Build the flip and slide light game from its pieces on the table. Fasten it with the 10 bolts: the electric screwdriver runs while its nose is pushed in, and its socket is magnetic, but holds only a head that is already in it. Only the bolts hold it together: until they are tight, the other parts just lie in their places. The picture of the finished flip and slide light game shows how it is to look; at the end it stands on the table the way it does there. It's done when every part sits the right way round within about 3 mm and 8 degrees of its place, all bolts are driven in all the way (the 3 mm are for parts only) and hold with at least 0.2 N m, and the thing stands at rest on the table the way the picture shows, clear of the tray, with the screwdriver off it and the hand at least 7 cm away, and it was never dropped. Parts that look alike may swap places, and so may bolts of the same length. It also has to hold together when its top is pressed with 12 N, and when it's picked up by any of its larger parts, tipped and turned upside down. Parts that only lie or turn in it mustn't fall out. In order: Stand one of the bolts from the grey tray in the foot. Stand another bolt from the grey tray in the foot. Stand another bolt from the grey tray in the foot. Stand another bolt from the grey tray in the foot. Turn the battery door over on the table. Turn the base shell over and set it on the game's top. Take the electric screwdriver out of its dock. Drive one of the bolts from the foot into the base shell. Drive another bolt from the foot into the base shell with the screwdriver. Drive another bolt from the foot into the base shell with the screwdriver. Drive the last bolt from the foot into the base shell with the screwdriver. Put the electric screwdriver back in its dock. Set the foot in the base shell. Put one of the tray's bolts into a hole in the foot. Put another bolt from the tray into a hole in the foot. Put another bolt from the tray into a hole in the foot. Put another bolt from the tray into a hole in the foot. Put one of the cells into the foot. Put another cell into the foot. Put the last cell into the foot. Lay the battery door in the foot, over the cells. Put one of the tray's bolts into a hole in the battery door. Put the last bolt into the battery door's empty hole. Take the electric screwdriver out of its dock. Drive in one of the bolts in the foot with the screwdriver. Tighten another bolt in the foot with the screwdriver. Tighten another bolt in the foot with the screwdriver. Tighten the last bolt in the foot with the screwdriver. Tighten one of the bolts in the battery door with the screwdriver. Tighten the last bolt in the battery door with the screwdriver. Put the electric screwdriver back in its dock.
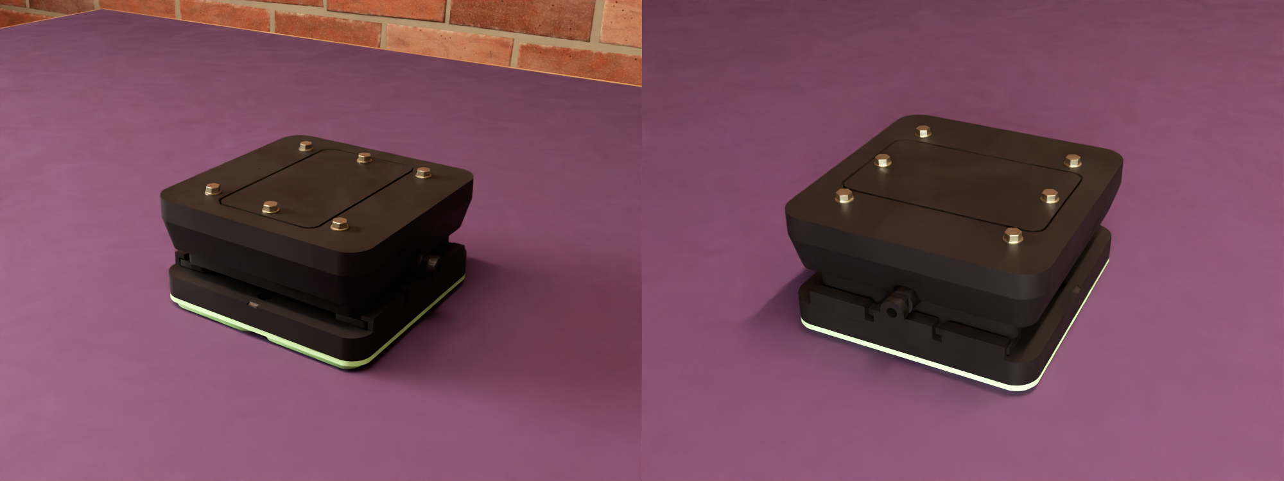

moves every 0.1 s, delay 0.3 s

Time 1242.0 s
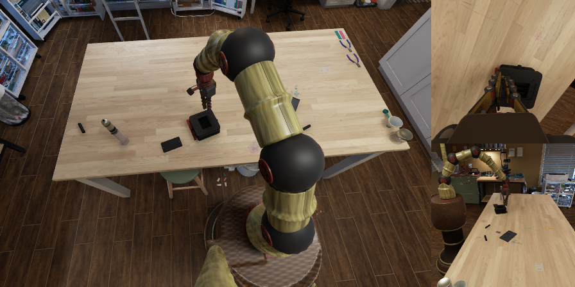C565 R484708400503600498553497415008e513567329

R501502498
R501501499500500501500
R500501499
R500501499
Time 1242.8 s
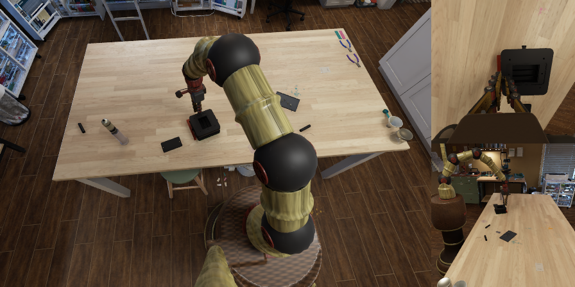C565 R474712398501600499542499409008e508570328

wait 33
R502499500
R503500500
R503501500500499500500
R502501500
R501501500500499500500
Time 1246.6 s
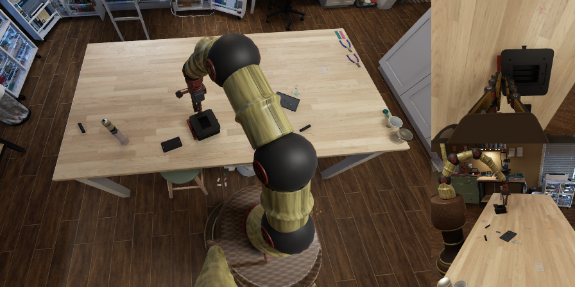C565 R475713398501600499542499409008e508570329

R501502500
R501502499
R501501499
R501500499
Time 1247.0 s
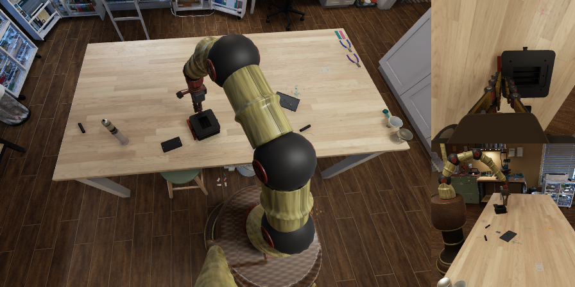C565 R475714398501600499544498410008e508571329

hold
R501500499
R500500499
R500501499
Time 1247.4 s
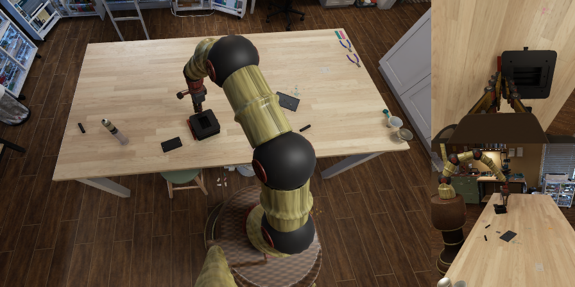C565 R475715398501600499544498410008e508572330

R501498499
hold
hold
hold
hold
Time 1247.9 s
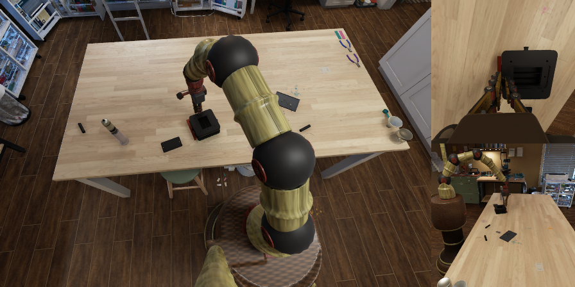C565 R475715398501600499544498410008e507572330

hold
hold
hold
R501498499500500500504
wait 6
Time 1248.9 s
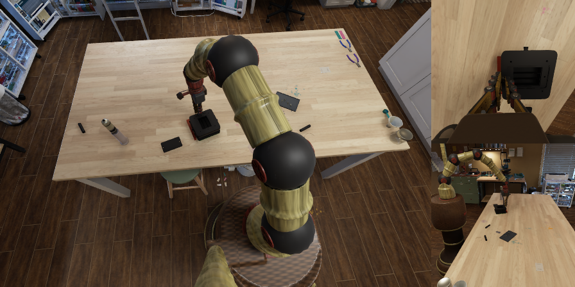C565 R475715398501600499544498410011e507572330

hold
hold
hold
hold
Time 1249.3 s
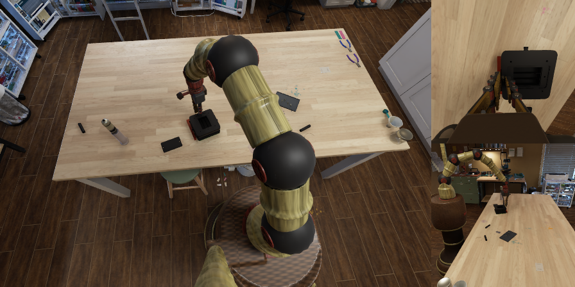C565 R475715398501600499544498410012e507572330

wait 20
R501495499500500502500
R501492499499500504500
R503491500496500508500
R504493500493500513500
R506496502491501518500
R506497501490501521500
R507498501490501522500
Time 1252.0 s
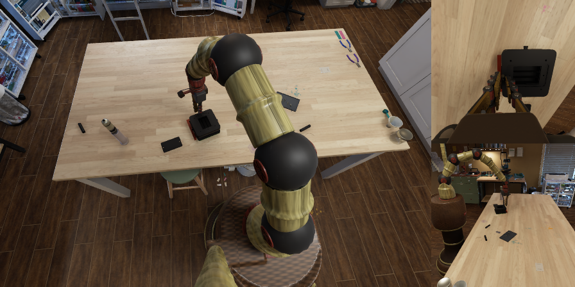C565 R475713398494600495544498410012e512571331

R506498501490501523500
R506499501490501523500
R506500501490500523500
R506500502490500523500
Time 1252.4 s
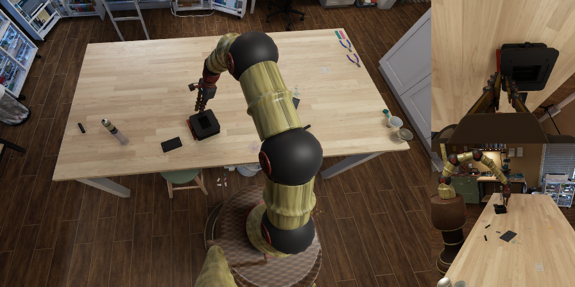C565 R477712399466592482543499410012e522576338

R506500502490501523500
R505500501489501523500
R505500501490501523500
R505501500491501520500
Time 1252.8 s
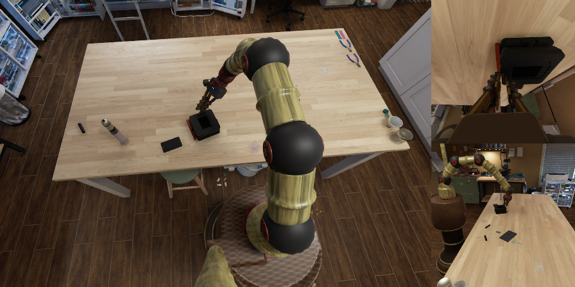C565 R478713400443577472543499410012e530585344

R505501500493501517500
R503500499495501512500
R502499499497501508500
R501498499498500504500
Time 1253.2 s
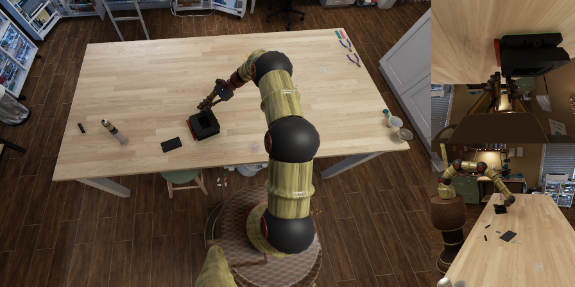C565 R480713400422550463542499409013e539604352

R501499499499500503500
R501500498499500503500
R501499498
R501498499499500501500
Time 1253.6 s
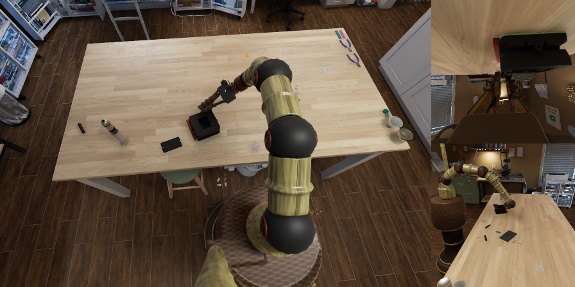C565 R481714400417540461542499409012e541609354

hold
hold
hold
hold
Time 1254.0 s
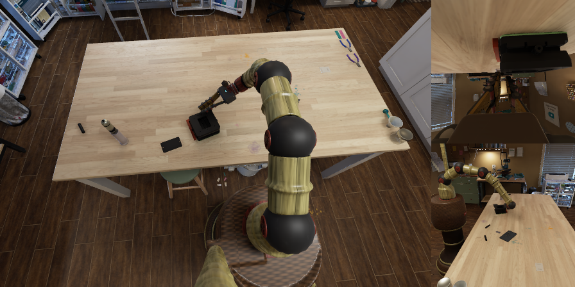C565 R481714400416538461542499409012e541611354

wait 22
R500499499
R499500499
R497501499
R497501499
R498501498
R499500498
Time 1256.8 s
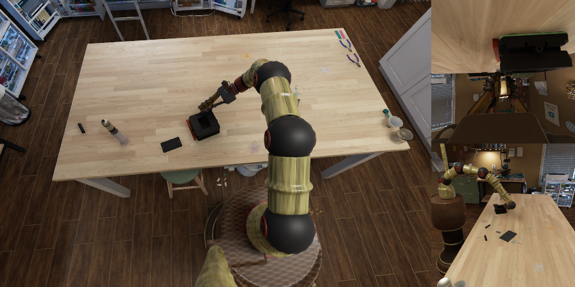C565 R480714400416538461542499409012e541612355

R499500498
R498500498
R499500498
R500499498
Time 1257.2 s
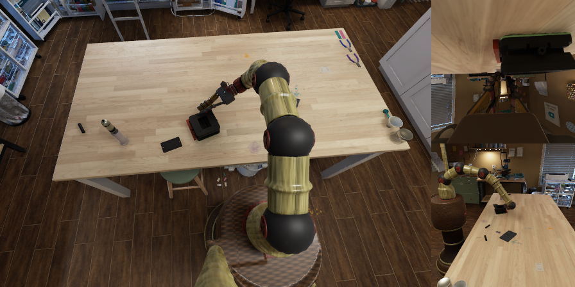C565 R479716400416538461542499409012e540612355

R500499499
R500499499
hold
R500499498
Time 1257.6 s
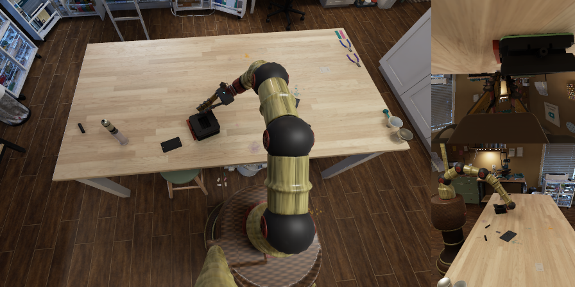C565 R478716400416538461542499409012e540612355

hold
R501498499
hold
hold
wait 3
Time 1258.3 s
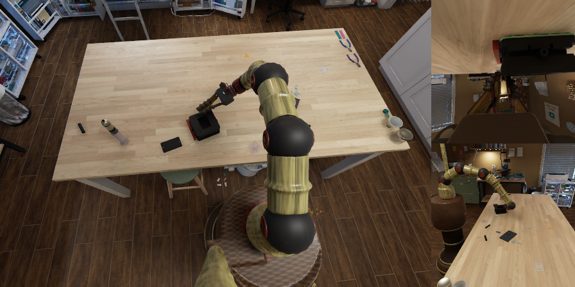C565 R478717400416538461542499409012e540613355

hold
R501497499
R501497499500500500494
R502497499
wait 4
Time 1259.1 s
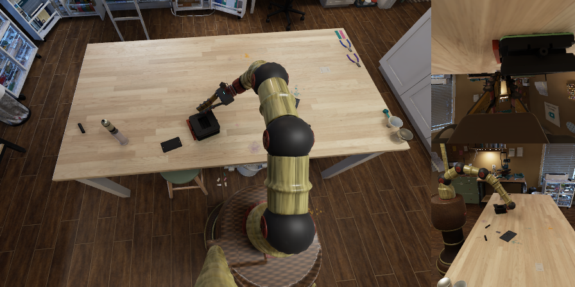C565 R478716400416538461542499409009e540612355

R500498499500500500497
R500498499500500500497
R501498499501500500497
R501498499501500500497
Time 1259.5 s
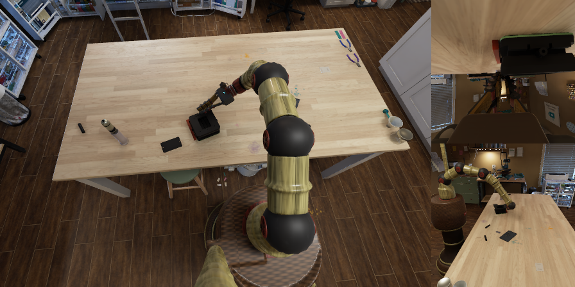C565 R478716400416538461542499409008e540612355

R501498499500500500497
hold
hold
hold
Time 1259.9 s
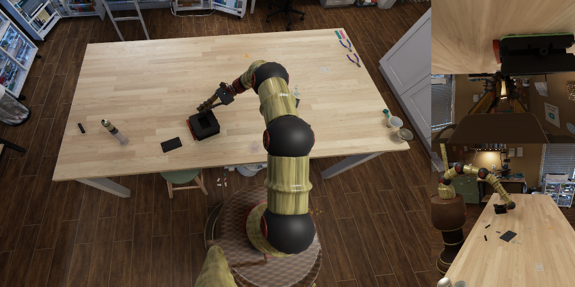C565 R478716400416538461542499409008e540612355

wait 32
R501494499
R501488498
R501483495502500496500
R501483490505500490500
R500485486508500485500
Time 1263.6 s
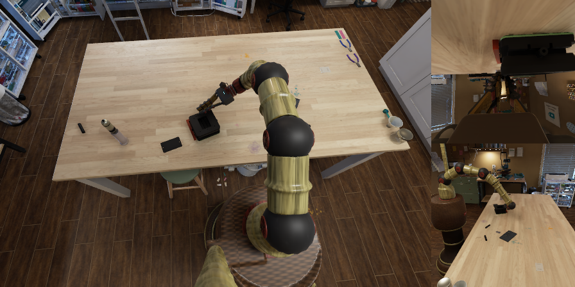C565 R478715400416538461542499409008e540611354

R500489481509500481500
R499492479509500478500
R499492480510500477500
R498493480510499478500
